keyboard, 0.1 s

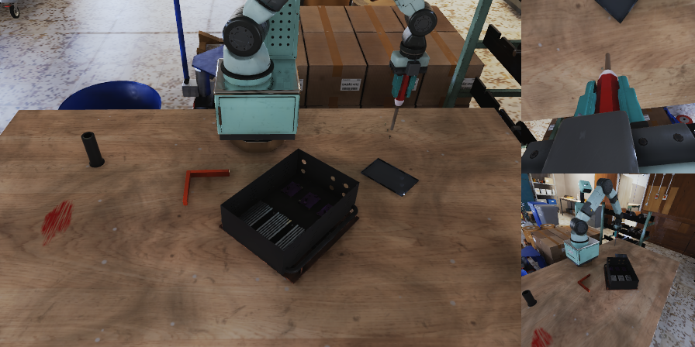R 422 673 1100, 0 100 -1, -100 0 -6, 27. Camera 897, 0 67 74, 100 0 0

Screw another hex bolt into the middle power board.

> d8 f10 w14 q2 x27
